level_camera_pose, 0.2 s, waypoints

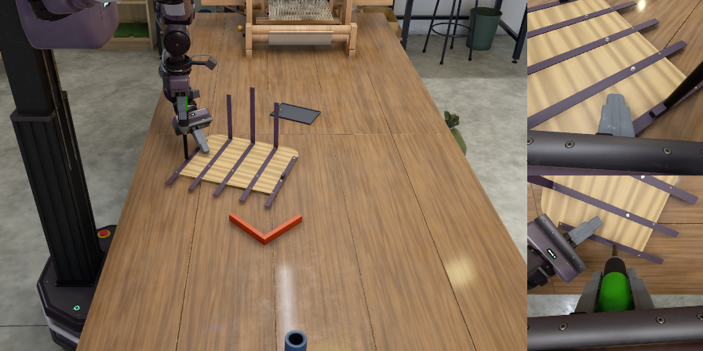R -222 721 1355, -1 100 0, 10 0 -100, 30. L -173 870 1398, 43 61 -66, -84 0 -55, 0. Base. Camera 1655, 0 57 82, 100 0 0
R444680589499600500510500400030 L457718600543561434416500445000 B500500500

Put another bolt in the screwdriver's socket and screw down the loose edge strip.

R445680588499600500510500400000 L457718599543562434416500445000
